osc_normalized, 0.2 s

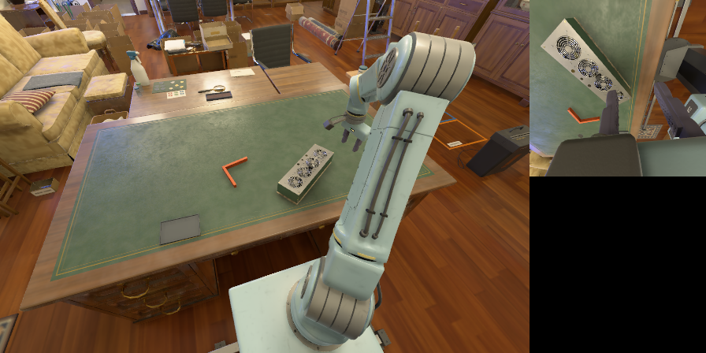R 497 -299 1018, -1 1 -100, -98 -21 1, 44. Base. Camera 13 161 1523, 62 -20 -76, -30 -95 0

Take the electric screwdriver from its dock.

[0.000, 0.000, 0.000, 0.000, 0.000, 0.000, -0.23, 0.002, -0.327, -0.003]
